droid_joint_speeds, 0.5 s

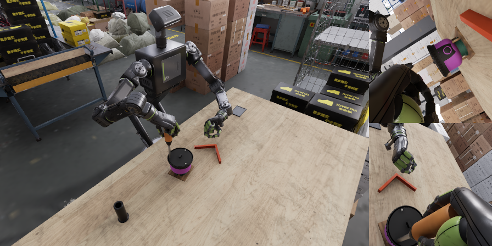R joints 42 66 -10 98 96 -92 -29, 445 -376 267, 1 3 -100, 65 76 3, 28, tips 15 24 124, 24 67 125, 6 67 125, -10 43 56, -21 41 51. L joints 45 12 -55 76 -66 37 23, 539 -148 140, 70 -70 -14, 71 70 -2, 0, tips 18 -39 105, 19 -51 107, 7 -45 64, -10 -42 57, -22 -41 52. Torso joints 385. Base. Camera 950 -818 884, -52 57 -64, 74 67 -1

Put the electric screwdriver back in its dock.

[-0.07, 0.06, 0.01, 0.27, -0.12, 0.08, 0.11, 0.86, -0.003, 0.000, 0.000, 0.000, 0.000, 0.000, 0.000, 0.000, 0.000, 0.000, 0.000, 0.000, 0.000, 0.000, 0.000, 0.00, 0.00, 0.00, 0.00, 0.00, 0.00, 0.00, 1.00, 0.000, 0.000, 0.000, 0.000, 0.000, 0.000, 0.000, 0.000, 0.000, 0.000, 0.000, 0.000, 0.000, 0.000, 0.000, 0.000, 0.000, 0.000, 0.000]
